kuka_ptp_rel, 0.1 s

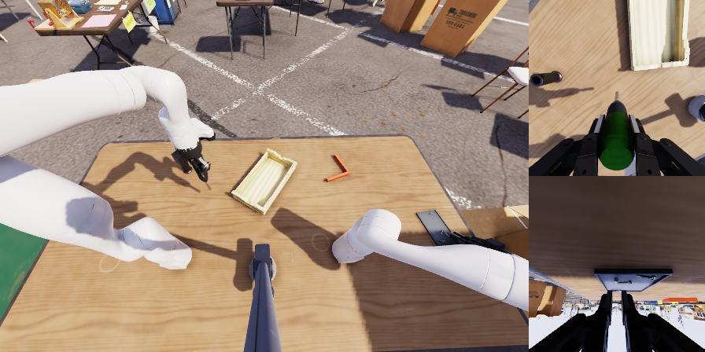R joints -128 63 -26 87 -22 62 134, 86 -787 805, 76 11 -64, -15 99 0, 12. L joints -31 -2 -55 116 -2 65 18, 301 213 1027, 1 1 -100, -65 -76 -1, 32. Camera -90 -2 1573, 54 -2 -84, -3 -100 0

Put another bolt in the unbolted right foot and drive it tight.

R: PTP_REL {A1 0.06, A2 0.36, A3 0.04, A4 -0.01, A5 0.03, A6 -0.31, A7 0.16}
L: GRIP(0.0)
